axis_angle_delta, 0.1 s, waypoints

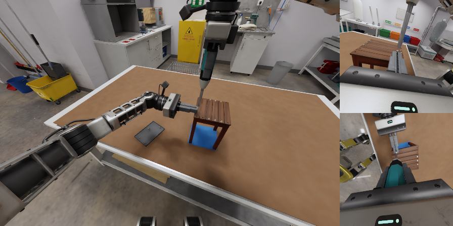R 462 -115 381, 0 0 -100, 96 -27 0, 34. L 467 -103 216, -30 -95 1, -95 30 1, 2. Base. Head 0 44. Camera 122 0 529, 72 0 -70, 0 -100 0

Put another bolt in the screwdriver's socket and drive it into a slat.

right position: 0.1 0.1 -0.2; rotation: -0.79 -0.61 -0.01 0.6; gripper: 0.1
left position: 0.0 0.0 0.1; rotation: 0.81 -0.58 -0.13 0.9; gripper: 0.3
base: 0.0 0.0 0.0
head: -0.2 -0.6
